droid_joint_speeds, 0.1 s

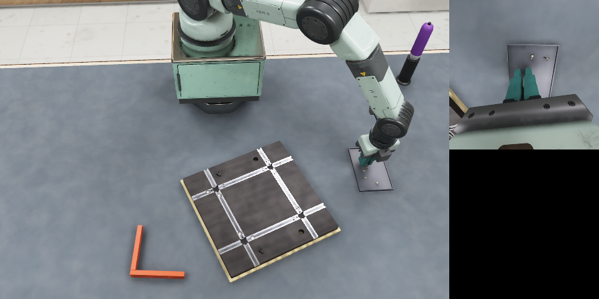R joints -44 67 14 81 -12 40 48, 307 409 25, -14 -3 -99, -21 98 0, 8. Camera 1001 -31 1071, -58 3 -81, 5 100 0

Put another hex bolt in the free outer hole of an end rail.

[-0.01, 0.03, -0.01, -0.01, 0.00, -0.02, 0.00, 0.90]
